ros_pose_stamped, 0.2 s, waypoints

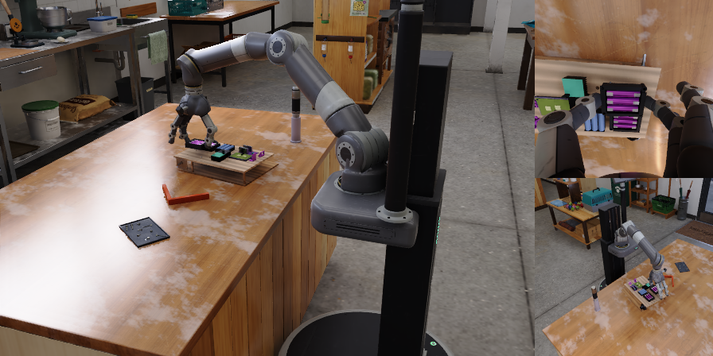R 708 -241 109, 1 0 -100, 99 -16 1, 67, tips 0 -48 176, 30 95 176, 0 42 178, -30 94 176. Base. Camera -206 1396 751, 34 -86 -39, -93 -36 -2
pose: {position: {x: 0.7080, y: -0.2413, z: 0.1090}, orientation: {x: 0.761, y: 0.648, z: 0.002, w: 0.002}}
gripper: {position: 0.0669}
thumb: {thumb_x: 0.0000, thumb_y: -0.0478, thumb_z: 0.1758}
index: {index_x: 0.0303, index_y: 0.0948, index_z: 0.1760}
middle: {middle_x: 0.0000, middle_y: 0.0424, middle_z: 0.1784}
ring: {ring_x: -0.0303, ring_y: 0.0943, ring_z: 0.1762}
base: {forward: 0.0000, left: 0.0000, turn_left: 0.000}

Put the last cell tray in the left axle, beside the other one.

pose: {position: {x: 0.7097, y: -0.2478, z: 0.0981}, orientation: {x: 0.768, y: 0.640, z: 0.002, w: 0.001}}
gripper: {position: 0.0524}
thumb: {thumb_x: 0.0000, thumb_y: -0.0420, thumb_z: 0.1757}
index: {index_x: 0.0303, index_y: 0.0944, index_z: 0.1761}
middle: {middle_x: 0.0000, middle_y: 0.0338, middle_z: 0.1769}
ring: {ring_x: -0.0303, ring_y: 0.0944, ring_z: 0.1762}
base: {forward: 0.0001, left: 0.0000, turn_left: 0.000}
